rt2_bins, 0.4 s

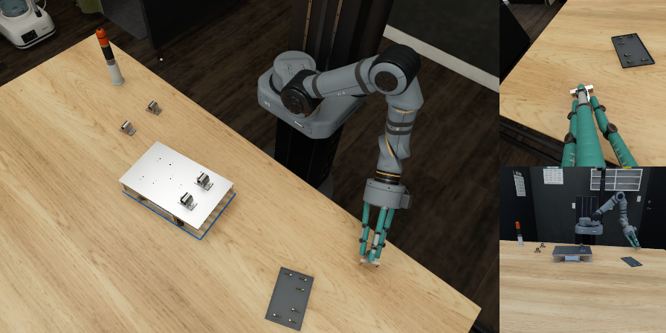R 337 504 55, 67 37 -65, 70 -60 38, 30. Base. Camera 866 535 1080, -42 -38 -83, -67 74 0

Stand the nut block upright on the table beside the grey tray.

0 135 119 132 113 129 123 200 128 128 128
